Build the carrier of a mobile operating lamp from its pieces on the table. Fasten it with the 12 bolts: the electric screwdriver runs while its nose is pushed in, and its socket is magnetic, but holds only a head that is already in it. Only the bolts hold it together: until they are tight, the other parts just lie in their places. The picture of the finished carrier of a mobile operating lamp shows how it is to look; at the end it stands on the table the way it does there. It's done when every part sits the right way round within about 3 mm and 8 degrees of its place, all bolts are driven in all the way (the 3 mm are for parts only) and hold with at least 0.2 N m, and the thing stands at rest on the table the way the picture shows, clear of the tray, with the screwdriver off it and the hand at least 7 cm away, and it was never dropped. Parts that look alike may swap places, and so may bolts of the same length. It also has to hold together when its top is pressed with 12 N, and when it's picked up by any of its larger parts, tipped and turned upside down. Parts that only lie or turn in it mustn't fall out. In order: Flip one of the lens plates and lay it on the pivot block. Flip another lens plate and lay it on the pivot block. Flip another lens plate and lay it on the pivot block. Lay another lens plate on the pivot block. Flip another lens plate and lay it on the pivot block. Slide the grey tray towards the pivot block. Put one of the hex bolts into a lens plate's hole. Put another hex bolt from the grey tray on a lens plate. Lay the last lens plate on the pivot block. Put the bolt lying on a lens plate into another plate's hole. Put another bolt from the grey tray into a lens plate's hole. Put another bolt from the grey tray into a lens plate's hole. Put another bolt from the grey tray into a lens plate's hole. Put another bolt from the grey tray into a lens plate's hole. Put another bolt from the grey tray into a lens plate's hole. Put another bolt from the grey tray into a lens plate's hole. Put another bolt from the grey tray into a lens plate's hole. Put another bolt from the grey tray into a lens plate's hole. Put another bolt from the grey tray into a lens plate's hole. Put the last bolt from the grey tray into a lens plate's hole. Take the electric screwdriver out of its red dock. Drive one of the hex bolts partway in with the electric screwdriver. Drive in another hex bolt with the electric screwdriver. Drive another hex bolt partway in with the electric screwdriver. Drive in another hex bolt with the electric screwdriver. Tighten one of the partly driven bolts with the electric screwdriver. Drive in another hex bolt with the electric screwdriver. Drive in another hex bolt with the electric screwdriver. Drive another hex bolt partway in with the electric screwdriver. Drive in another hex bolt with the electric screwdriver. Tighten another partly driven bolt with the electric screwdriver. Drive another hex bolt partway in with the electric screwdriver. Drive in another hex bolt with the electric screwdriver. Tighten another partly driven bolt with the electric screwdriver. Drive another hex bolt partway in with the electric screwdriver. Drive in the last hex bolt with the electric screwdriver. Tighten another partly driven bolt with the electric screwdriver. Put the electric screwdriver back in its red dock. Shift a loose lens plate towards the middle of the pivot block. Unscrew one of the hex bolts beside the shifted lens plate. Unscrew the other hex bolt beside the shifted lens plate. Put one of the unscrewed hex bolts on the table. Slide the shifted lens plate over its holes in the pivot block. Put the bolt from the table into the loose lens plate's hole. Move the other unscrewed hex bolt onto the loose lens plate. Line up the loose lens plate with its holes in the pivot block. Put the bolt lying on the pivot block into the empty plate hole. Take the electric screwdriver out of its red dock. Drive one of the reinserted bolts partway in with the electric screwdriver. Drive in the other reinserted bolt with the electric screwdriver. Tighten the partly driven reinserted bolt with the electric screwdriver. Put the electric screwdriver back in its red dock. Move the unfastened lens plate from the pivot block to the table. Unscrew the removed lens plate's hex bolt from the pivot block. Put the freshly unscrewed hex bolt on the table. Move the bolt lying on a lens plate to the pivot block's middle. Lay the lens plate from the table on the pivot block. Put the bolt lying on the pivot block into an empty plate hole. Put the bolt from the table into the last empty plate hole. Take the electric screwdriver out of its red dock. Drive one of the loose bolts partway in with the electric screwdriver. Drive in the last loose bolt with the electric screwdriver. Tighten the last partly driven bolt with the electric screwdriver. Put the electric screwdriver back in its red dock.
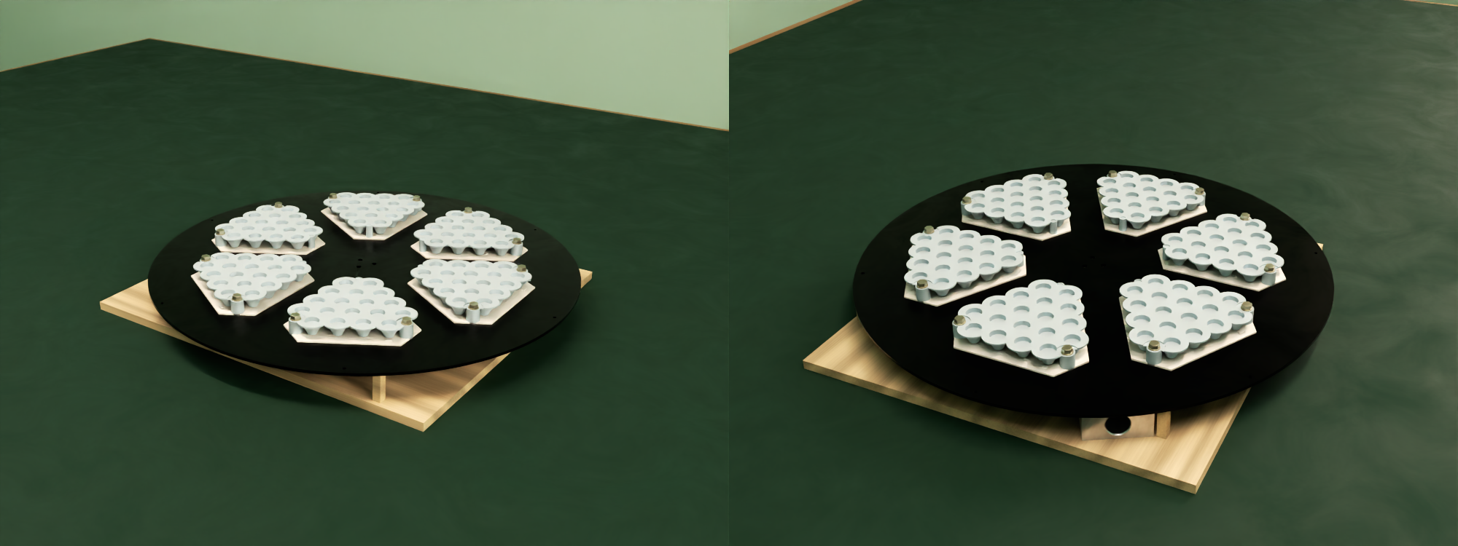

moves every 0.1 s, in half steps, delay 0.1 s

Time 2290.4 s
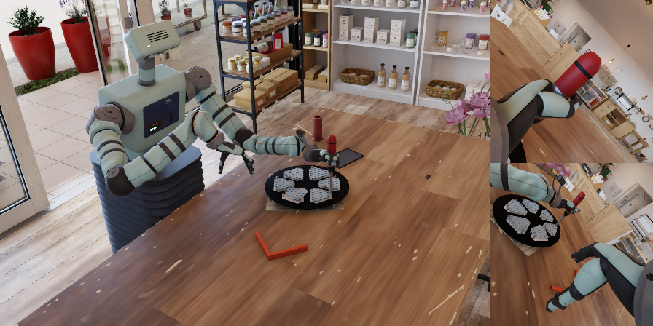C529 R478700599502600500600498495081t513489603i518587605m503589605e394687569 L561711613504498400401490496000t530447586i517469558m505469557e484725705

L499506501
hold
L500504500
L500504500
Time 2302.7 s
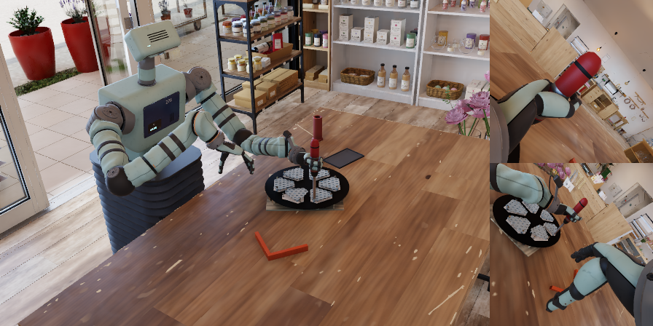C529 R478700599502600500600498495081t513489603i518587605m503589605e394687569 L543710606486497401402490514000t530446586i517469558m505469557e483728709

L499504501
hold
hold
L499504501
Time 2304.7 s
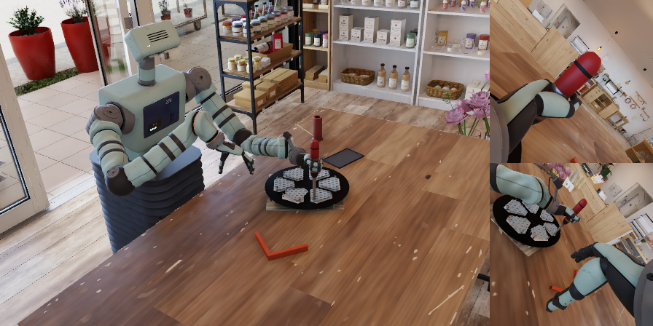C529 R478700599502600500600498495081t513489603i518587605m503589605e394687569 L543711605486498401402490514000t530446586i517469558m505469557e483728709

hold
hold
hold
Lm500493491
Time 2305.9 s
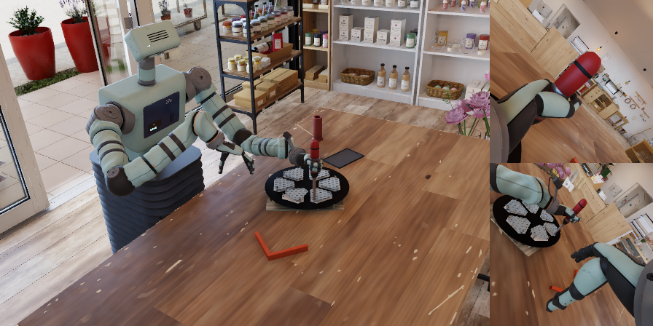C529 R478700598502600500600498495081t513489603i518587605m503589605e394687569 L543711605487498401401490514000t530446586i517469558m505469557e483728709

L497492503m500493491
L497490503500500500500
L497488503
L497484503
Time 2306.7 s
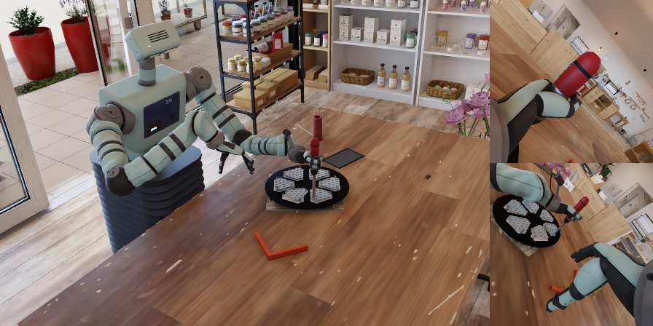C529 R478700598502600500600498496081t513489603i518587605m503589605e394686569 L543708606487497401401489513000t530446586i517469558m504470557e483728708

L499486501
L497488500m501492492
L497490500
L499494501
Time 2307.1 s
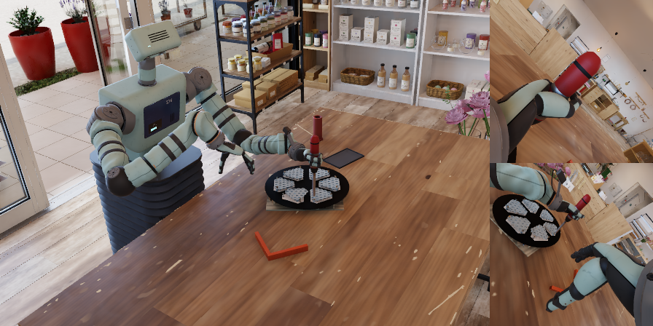C529 R478700598502600500600498496081t513489603i518587605m503589605e394686569 L543706605487497401401489514000t530446586i516469558m505470557e483727707

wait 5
Lm500492492
hold
hold
hold
Li502492490
hold
hold
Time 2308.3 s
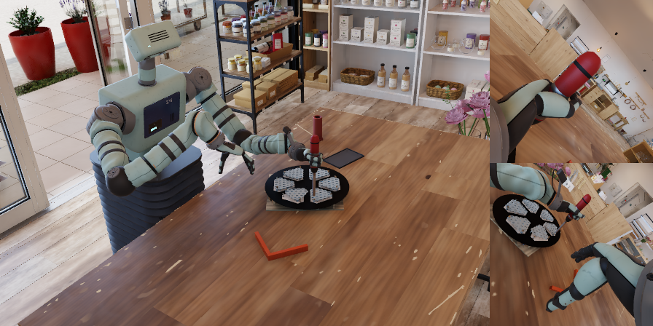C529 R478700598502600500600498496081t513489603i518587605m503589605e394686569 L543706605487497401401489513000t530446586i517469558m505469557e483727707

hold
hold
hold
hold
hold
hold
hold
Li501492489
hold
hold
hold
hold
hold
hold
hold
Lm500492492
hold
hold
hold
hold
hold
hold
hold
hold
Li501492490
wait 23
Lm500493491
hold
hold
hold
hold
hold
hold
hold
hold
hold
hold
hold
Lm501492492
hold
hold
hold
Lm500492492
hold
hold
hold
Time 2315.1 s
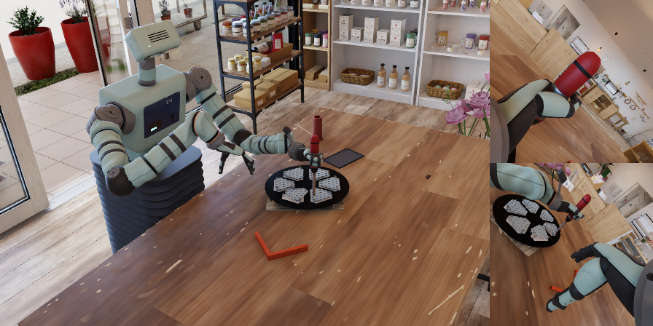C529 R478700598502600500600498496081t513489603i518587605m503589605e394686569 L543706605487497401401489513000t530446586i516469558m505469557e483727707

hold
hold
hold
hold
Li501492489
hold
hold
hold
hold
hold
hold
hold
hold
Lm500492492
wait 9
L497492503501500499500
L496490501503500497500i502492490
L494496500
L494502497503502497500
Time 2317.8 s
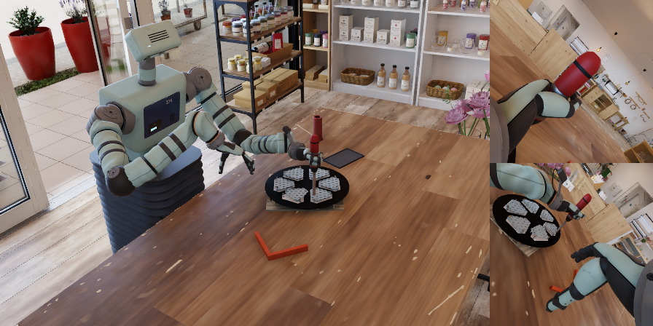C529 R478700598502600500600498496081t513489603i518587605m503589605e394686569 L543705605487499401401490513000t530446586i517469558m505469557e483727707

L496506499
L499504501
L497500503
L497498503501500499500
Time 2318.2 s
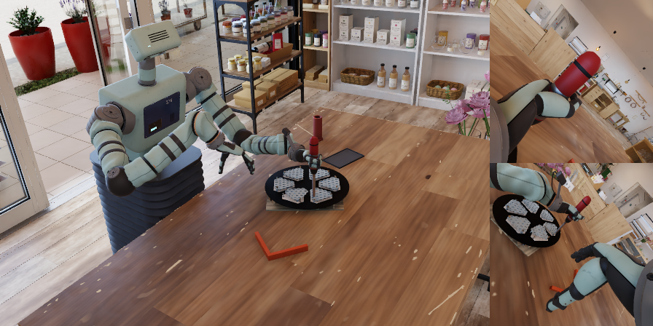C529 R478700598502600500600498495081t513489603i518587605m503589605e394686569 L543707605486499401401491514000t530446586i517469558m505469557e483727708

hold
hold
hold
Li501492489
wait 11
Li501492490
hold
hold
hold
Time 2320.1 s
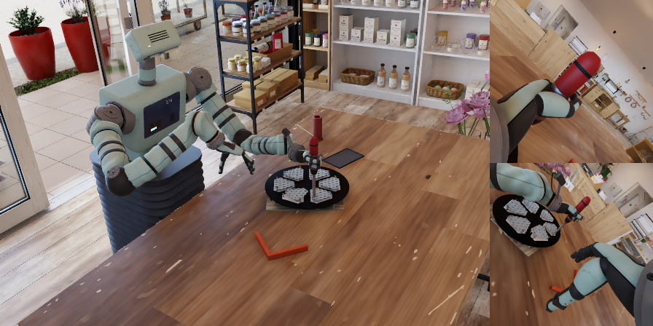C529 R478700598502600500600498496081t513489603i518587605m503589605e394686569 L543707605486500401401491514000t530446586i517469558m504470557e483728708

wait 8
Lm500493491
hold
L497498503
L497502503
L497504503
L499506504
L500504503
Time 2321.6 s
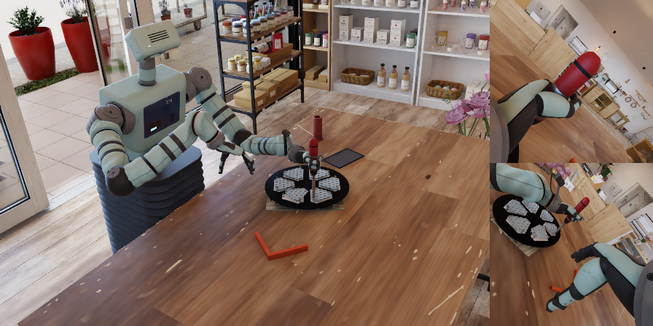C529 R478700598502600500600498496081t513489603i518587605m503589605e394686569 L542709605486500401401491514000t530446586i517469558m504470556e483728708

L499502501
L497502500
L496504501
L497504503499500501500
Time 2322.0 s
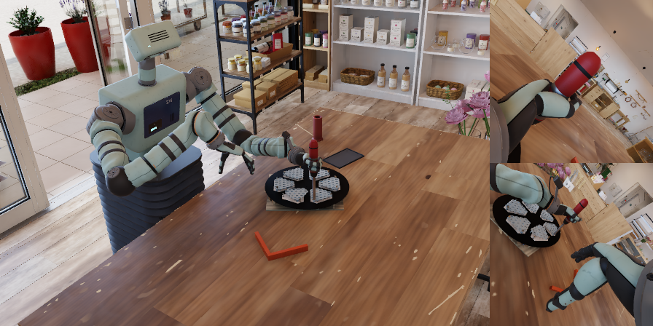C529 R478700598502600500600498496081t513489603i518587605m503589605e394686569 L542711605486500401401492514000t530446586i517469558m504470556e483728709

L500504503m501492492
L501508501
hold
L499506501
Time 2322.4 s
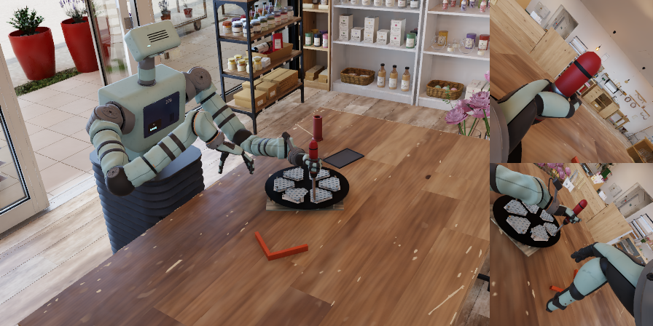C529 R478700599502600500600498495081t513489603i518587605m503589605e394687569 L543711605486500401401492514000t530446586i517469558m505469557e483728709

Lm500493491
hold
Li501492489
hold
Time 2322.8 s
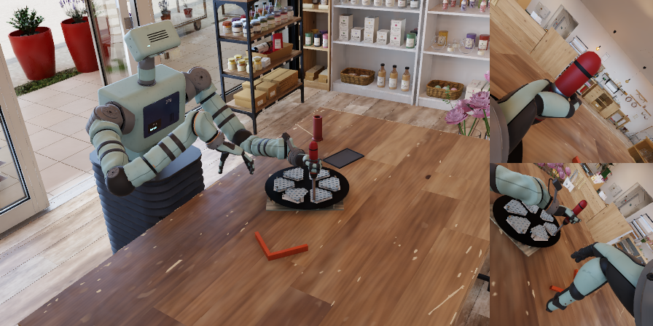C529 R478700599502600500600498495081t513489603i518587605m503589605e394687569 L542712605486500401401492514000t530446586i517469558m505469557e483728709

hold
hold
hold
hold
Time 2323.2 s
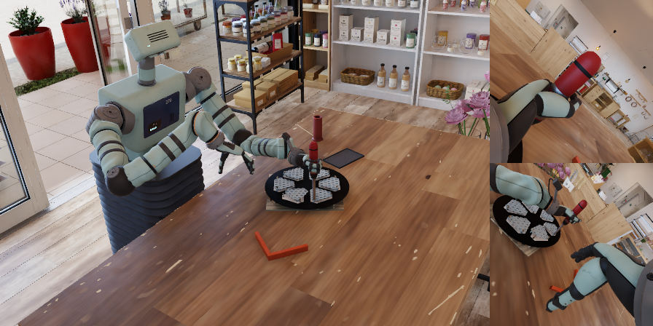C529 R478700599502600500600498495081t513489603i518587605m503589605e394687569 L542712605486500401401492514000t530446586i517469558m505469557e483728709

hold
hold
hold
Lm499493491
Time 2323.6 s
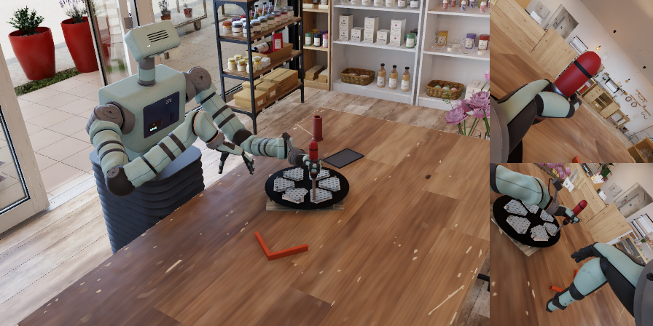C529 R478700599502600500600498496081t513489603i518587605m503589605e394687569 L542712605486500401401492514000t530446586i517469558m505469557e483728709

hold
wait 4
Lm501493491
L500502503
L500498503
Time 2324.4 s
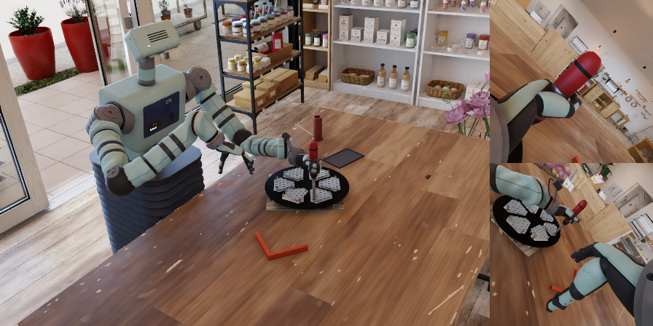C529 R478700599502600500600498495081t513489603i518587605m503589605e394687569 L542712605486500401401491514000t530446586i517469558m504470557e483728709

L500496503
L500492503499498501500
L497488503500498500500
L497482503500500500500i501492489e508494500
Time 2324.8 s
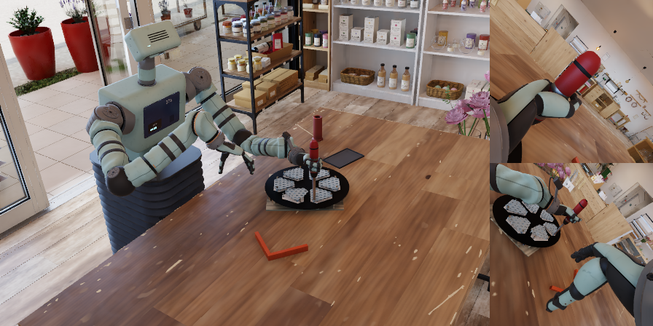C529 R478700598502600500600498496081t513489603i518587605m503589605e394687569 L543711605487500401401491513000t530446586i517469558m505470557e482728708

L499476501
L497478503
L497482503
Lm500492492
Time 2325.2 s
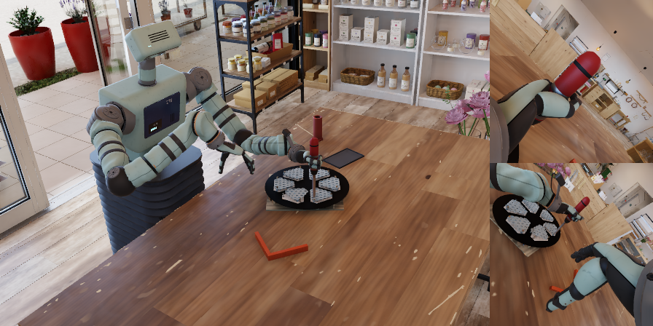C529 R478700599502600500600498496081t513489603i518587605m503589605e394686569 L543707605486500401401491514000t530446586i517469558m505470556e483727708

hold
hold
hold
hold
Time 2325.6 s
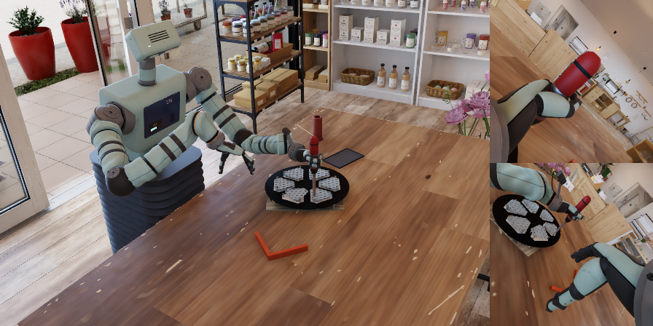C529 R478700598502600500600498496081t513489603i518587605m503589605e394686569 L543707605486500401401491514000t530446586i517469558m505470557e483727708

hold
hold
hold
hold
hold
hold
hold
hold
hold
hold
hold
hold
Li502492489
hold
hold
hold
hold
hold
hold
hold
hold
Li501492490
hold
hold
hold
hold
hold
hold
hold
hold
hold
hold
hold
hold
hold
Li501492489m500492492
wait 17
Li501492490
hold
hold
Lm501492492
hold
hold
hold
hold
hold
L500492503m500492492
L503488503
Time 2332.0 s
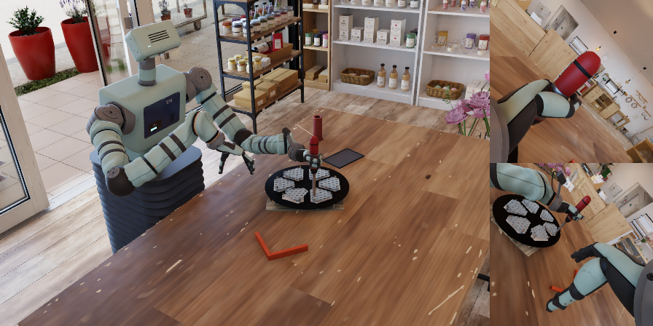C529 R478700598502600500600498495081t513489603i518587605m503589605e394686569 L543707605486500401401491514000t530446586i517469558m505469557e484727708

L520486509500494500500
L541488519500488500500
L556492523501484499500
L565496526501480499500
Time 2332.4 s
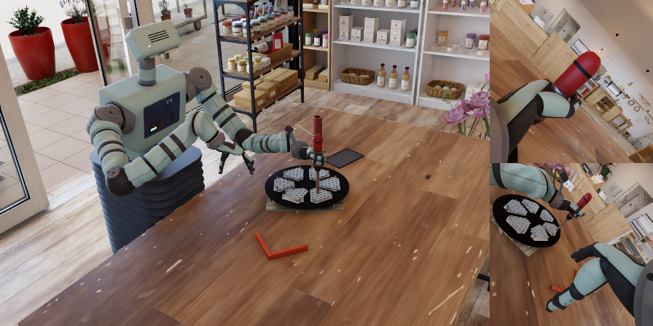C529 R478700598502600500600498495081t513489603i518587605m503589605e394686569 L550705607492500400401491508000t530446586i517469558m505469557e485725707

L553498523500482500500
L535504516501488501500
L517506509
L504506504500496500500
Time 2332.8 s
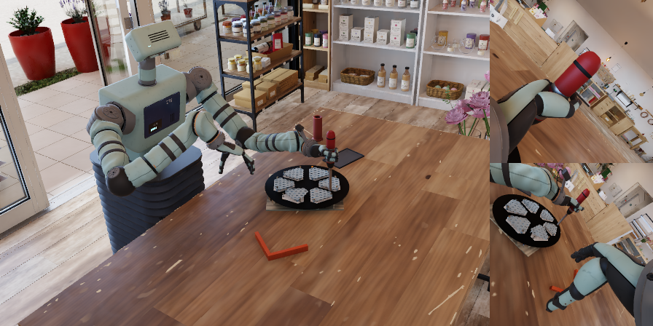C529 R478700598502600500600498496081t513489603i518587605m503589605e394686569 L561707611502500400400491498000t530446586i517469558m505469557e486724705

hold
hold
hold
Li501492489
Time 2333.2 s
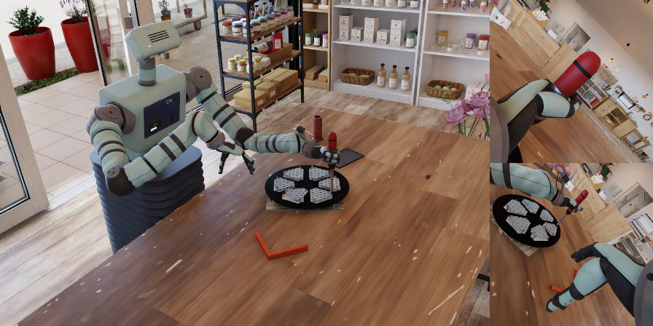C529 R478700598502600500600498495081t513489603i518587605m503589605e394686569 L561707612504500400400491496000t530446586i516469558m505469557e485724705

Lm500492491
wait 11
Li502492490
hold
hold
hold
hold
hold
hold
Lm499492492
hold
hold
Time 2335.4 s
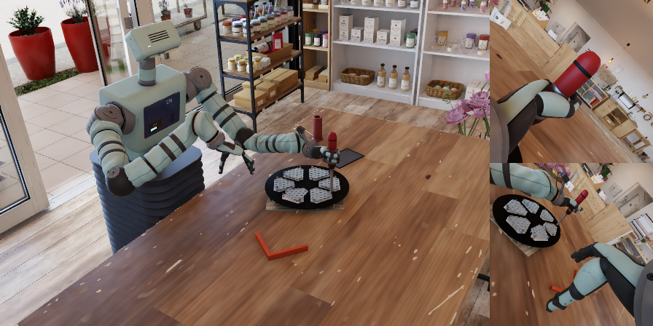C529 R478700598502600500600498496081t513489603i518587605m503589605e394686569 L561707612504500400400491496000t530447586i517469558m504469557e485724705

Li501492489
hold
Lm501492492
hold
L497496503
L496500504
L496502504
L493504504
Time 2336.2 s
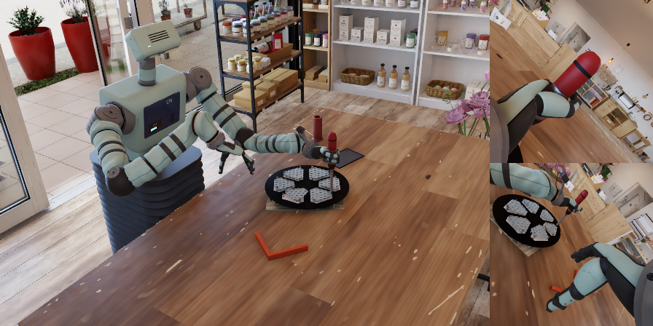C529 R478700598502600500600498496081t513489603i518587605m503589605e394686569 L561708612504500400400491496000t530447586i517469558m505469557e485725705

L493504504
L496504504
L499502501
L499502501
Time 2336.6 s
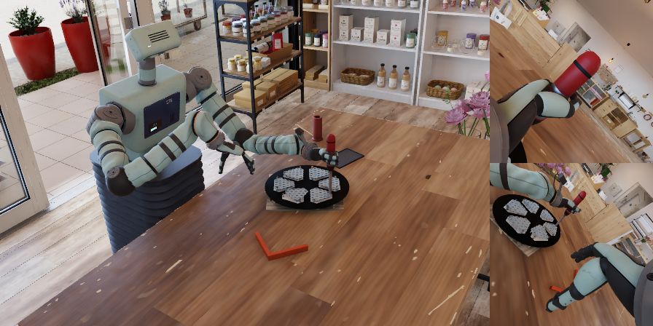C529 R478700598502600500600498496081t513489603i518587605m503589605e394686569 L560710612504500400400491496000t530447586i517469558m505470557e484726706

L499504501
L499508501500500500500
L499510501
L499510501497500500500
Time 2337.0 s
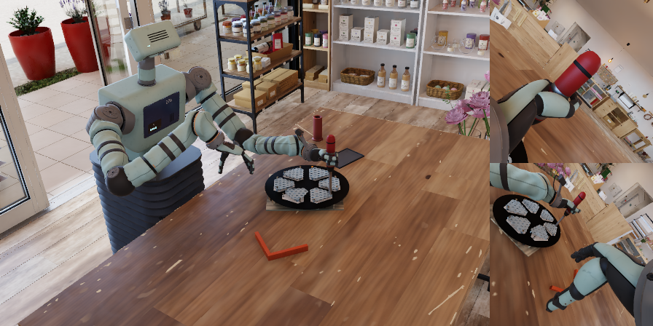C529 R478700599502600500600498495081t513489603i518587605m503589605e394687569 L560711612504500400400491496000t530447586i517469558m505470557e484726706

L499510501
hold
Lm500493491
hold
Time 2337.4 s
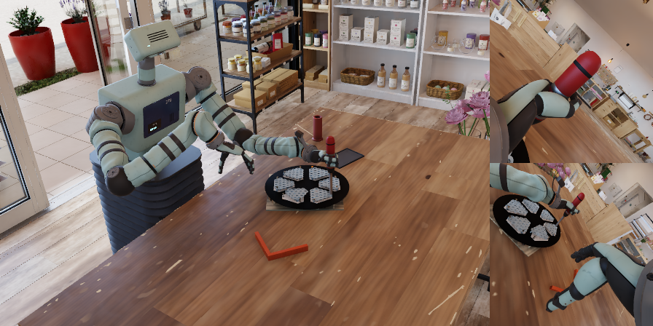C529 R478700599502600500600498495081t513489603i518587605m503589605e394687569 L560712612504500400400492496000t530447586i517469558m505469557e484726706

hold
Lm500493491
hold
hold
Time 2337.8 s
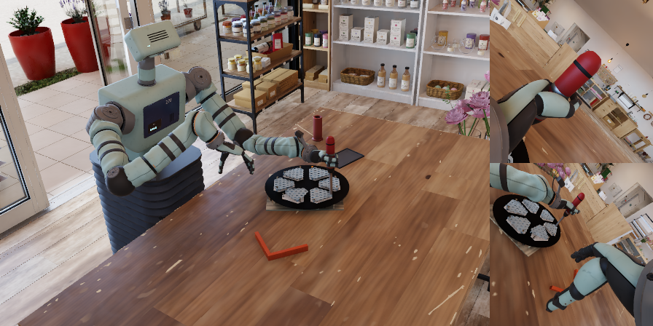C529 R478700599502600500600498496081t513489603i518587605m503589605e394687569 L560712612504500400400492496000t530447586i517469558m505469557e484726706

hold
hold
hold
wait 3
Li501492490
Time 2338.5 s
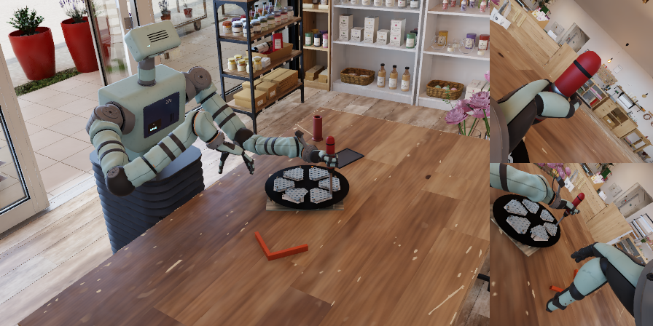C529 R478700599502600500600498496081t513489603i518587605m503589605e394687569 L560712612504500400400492496000t530447586i517469558m505469557e484726706

hold
hold
hold
hold
hold
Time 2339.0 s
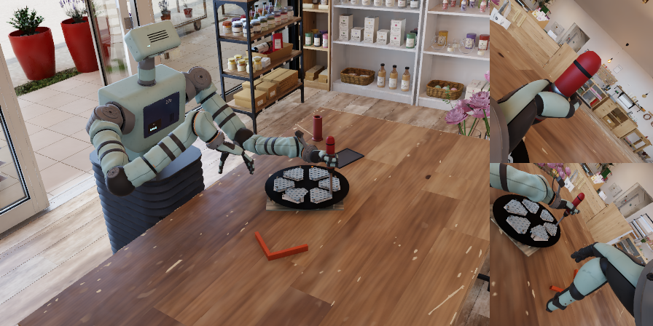C529 R478700599502600500600498495081t513489603i518587605m503589605e394687569 L560712612504500400400492496000t530447586i517469558m505469557e484726706

hold
L499502501
L499498501
L499494501500500503500
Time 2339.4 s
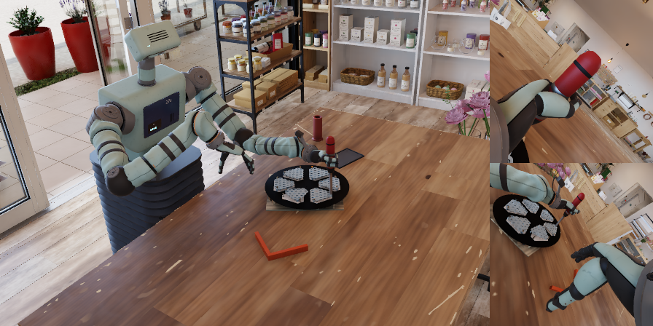C529 R478700599502600500600498496081t513489603i518587605m503589605e394687569 L560711612504500400400492496000t530447586i517469558m505469557e484726706

L497490503
L497486503m500493490
L496480504
L496474504
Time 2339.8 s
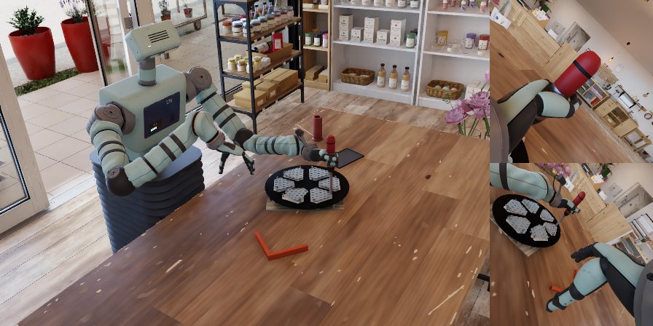C529 R479700598502600500600498496081t513489603i518587605m503589605e394686569 L560710612504500400400491496000t530447586i517469558m504470557e484726706

L497478503
hold
hold
hold
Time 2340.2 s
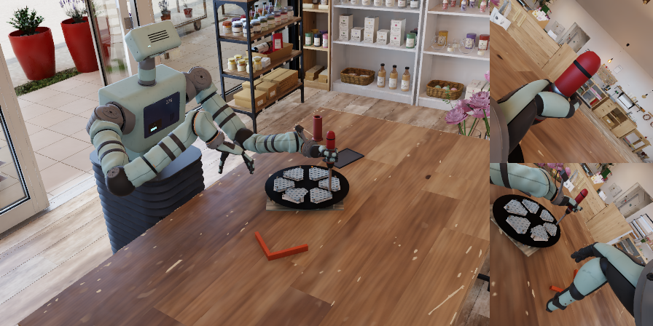C529 R478700598502600500600498495081t513489603i518587605m503589605e394686569 L560707612504500400400491496000t530447586i517469558m504470556e484725705

Lm501492491
hold
hold
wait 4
Lm500492492
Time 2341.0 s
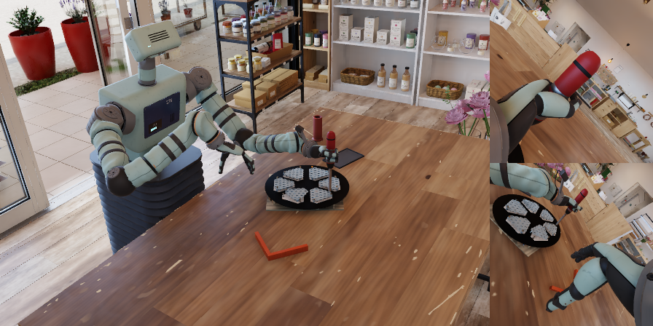C529 R478700598502600500600498495081t513489603i518587605m503589605e394686569 L560707612504500400400491496000t530447586i517469558m505470557e484725705

Li501492489
hold
hold
hold
Lm500492491
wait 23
Lm499492491
hold
hold
